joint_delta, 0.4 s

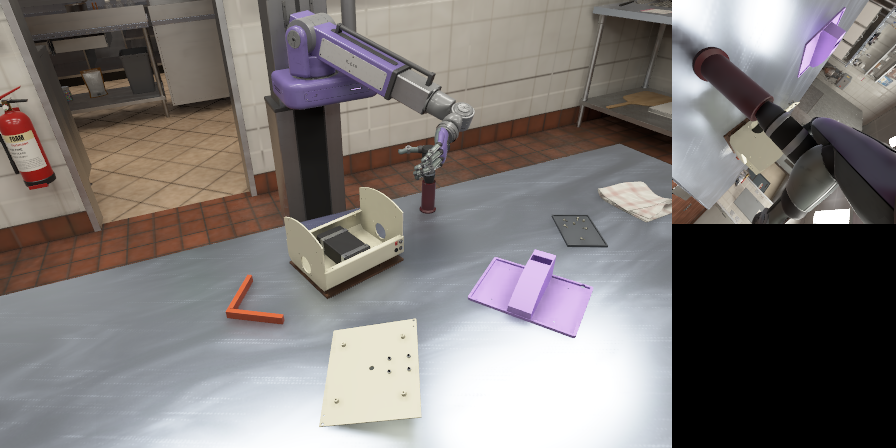R joints -33 70 97 -74 -88 16, 581 95 159, -13 -98 -16, 97 -10 -22, 93, tips 15 -10 122, 21 103 119, 4 105 123, -13 105 119, -28 101 99. Torso joints 692. Base. Camera 1616 -464 711, -81 26 -53, 34 94 -6

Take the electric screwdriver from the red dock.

R478539504505474467500t500500500i500500500m500500500r500500500l500500500 B500500500
